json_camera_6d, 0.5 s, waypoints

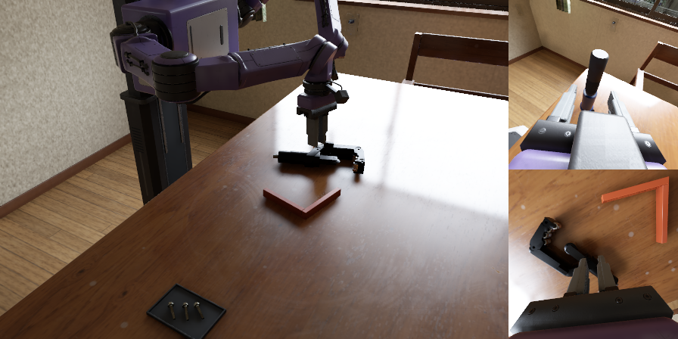R 158 -76 1081, 5 89 44, -75 33 -58, 19. L 257 -401 1483, 12 -14 98, 99 5 -11, 59. Camera 600, -1 -85 -53
{"right": {"position": [0.158, -0.076, 1.081], "rotation": [0.661, 0.302, -0.687, -0.748, 0.329, -0.576], "gripper": 0.019}, "left": {"position": [0.257, -0.401, 1.483], "rotation": [0.037, -0.989, -0.143, 0.992, 0.053, -0.114], "gripper": 0.059}}

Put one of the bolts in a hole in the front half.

{"right": {"position": [0.095, -0.026, 1.010], "rotation": [0.022, 0.350, -0.937, -0.996, 0.084, 0.008], "gripper": 0.019}, "left": {"position": [0.257, -0.401, 1.483], "rotation": [0.037, -0.989, -0.142, 0.992, 0.054, -0.114], "gripper": 0.059}}
